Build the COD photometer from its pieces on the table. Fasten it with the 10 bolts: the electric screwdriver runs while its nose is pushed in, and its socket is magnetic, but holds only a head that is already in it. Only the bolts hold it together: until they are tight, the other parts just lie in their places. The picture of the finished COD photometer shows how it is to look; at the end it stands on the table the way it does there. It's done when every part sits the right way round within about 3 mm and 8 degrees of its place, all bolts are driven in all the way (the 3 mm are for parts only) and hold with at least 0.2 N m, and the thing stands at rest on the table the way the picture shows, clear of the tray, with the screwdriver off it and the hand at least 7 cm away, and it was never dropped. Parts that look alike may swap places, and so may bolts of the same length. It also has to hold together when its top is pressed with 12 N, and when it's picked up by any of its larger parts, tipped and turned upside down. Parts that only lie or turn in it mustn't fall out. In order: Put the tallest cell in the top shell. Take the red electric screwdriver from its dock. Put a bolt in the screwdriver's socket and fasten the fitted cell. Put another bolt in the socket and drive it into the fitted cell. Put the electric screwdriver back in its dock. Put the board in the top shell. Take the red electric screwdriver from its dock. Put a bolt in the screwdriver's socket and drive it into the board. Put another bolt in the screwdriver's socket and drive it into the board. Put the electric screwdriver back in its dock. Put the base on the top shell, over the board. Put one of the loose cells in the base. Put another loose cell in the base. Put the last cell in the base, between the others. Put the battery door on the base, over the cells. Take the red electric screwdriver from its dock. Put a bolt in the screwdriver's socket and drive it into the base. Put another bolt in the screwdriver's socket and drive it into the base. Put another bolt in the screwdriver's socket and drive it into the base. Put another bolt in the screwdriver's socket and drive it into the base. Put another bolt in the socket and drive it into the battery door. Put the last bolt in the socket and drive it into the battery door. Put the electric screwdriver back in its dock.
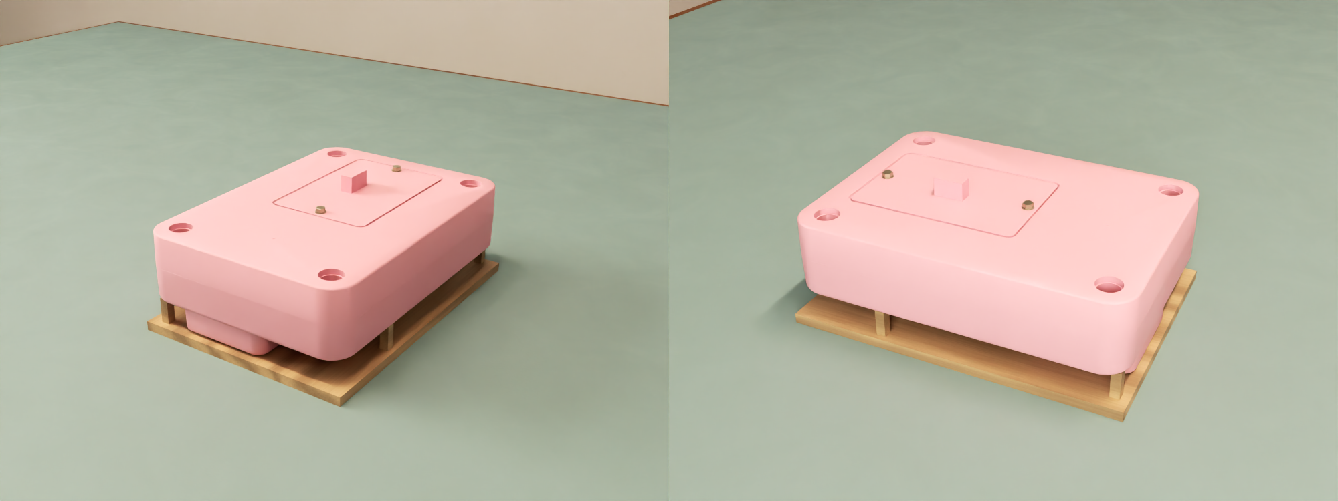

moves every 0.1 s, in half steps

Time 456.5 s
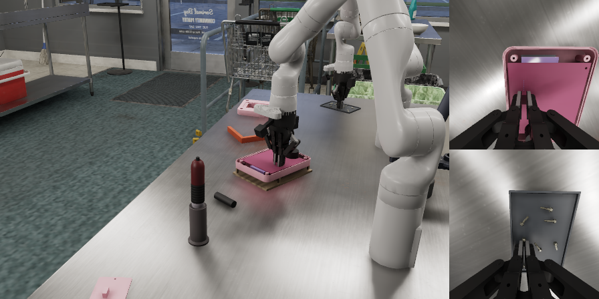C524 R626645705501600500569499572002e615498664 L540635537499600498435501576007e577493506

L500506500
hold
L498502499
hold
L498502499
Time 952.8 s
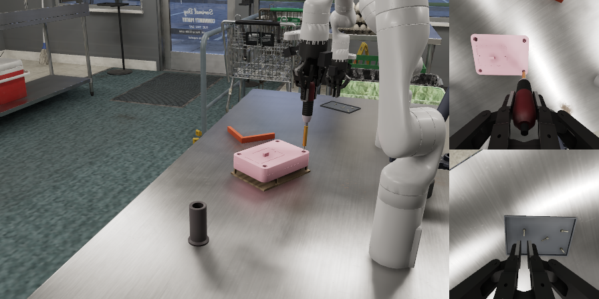C524 R623636717501600500573499432010e606501663 L559589548499600502575499566030e579478477

hold
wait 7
L500500500
R500512500 L500506500
R498526499 L500514500
R500538497499502502500 L500516500
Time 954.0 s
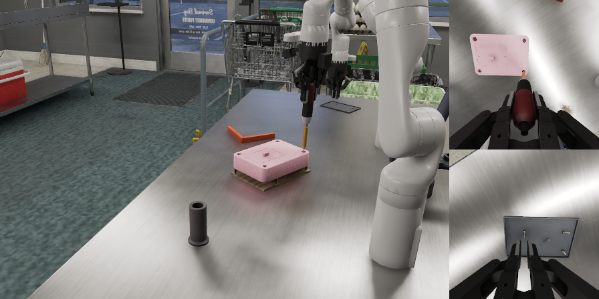C524 R623638717501600500573499432010e606502664 L559591548499600502575499566030e578478478

R498536499 L499512502
R503528497 L499508502
R498516499 L500508500
R502510501
R498510499
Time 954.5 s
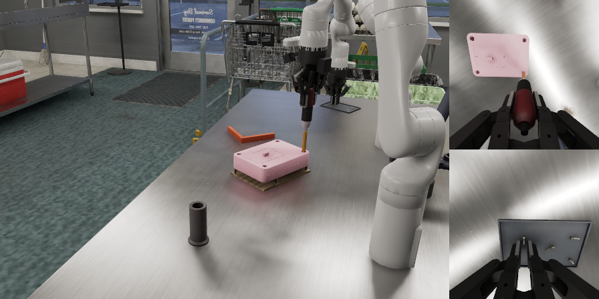C524 R623644717500600500573500431010e606505668 L559594548499600502575499566030e578479479

R500506500
hold
R502502501500500500495
R502502501500500500495
R502502501500500500495
R500502500500500500495
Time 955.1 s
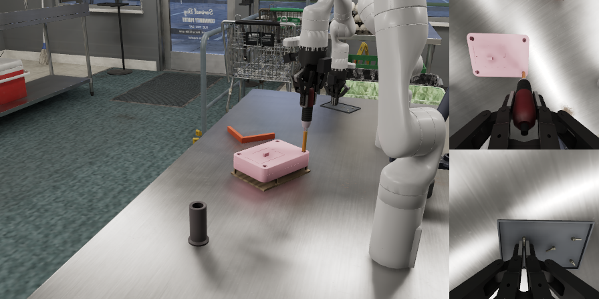C524 R623645717500600500572500431002e606506668 L559593549499600502575499566030e578479479

R500502500
hold
hold
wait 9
L500500500
L500502497
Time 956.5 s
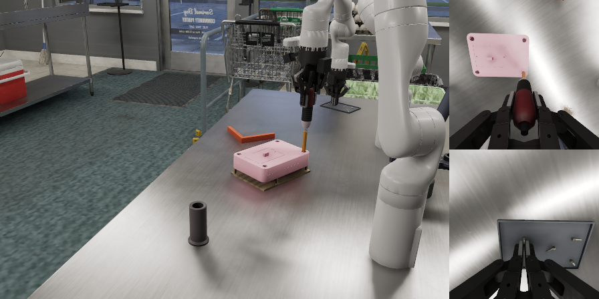C524 R623645717500600500572500431002e606505668 L559594549499600502575499566030e578479479

L500502497
L500502500
hold
L500502500
L500504500
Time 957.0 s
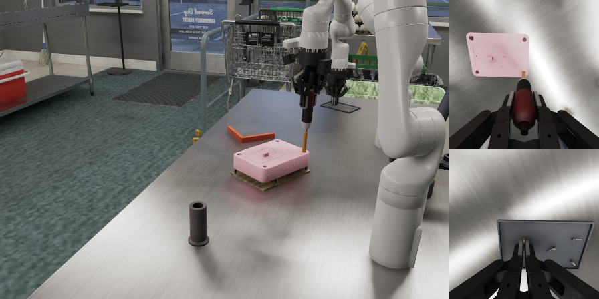C524 R623645717500600500572500431002e606505668 L559595548499600502575499566030e578479479

hold
L500502500
hold
L500500500
L500500500
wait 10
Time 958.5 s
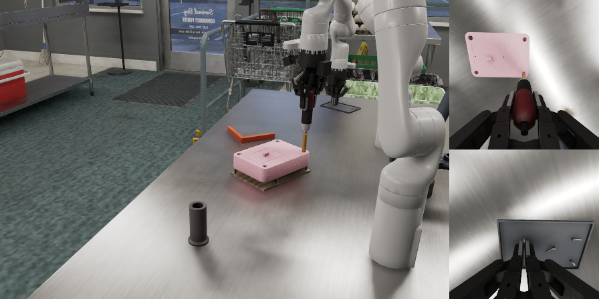C524 R623645717500600500572500431002e606505668 L559595548499600502575499566030e578479479

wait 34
R500492500
R500474500
R492464494500492500500
R481468479496480499500
R466478462493466499500
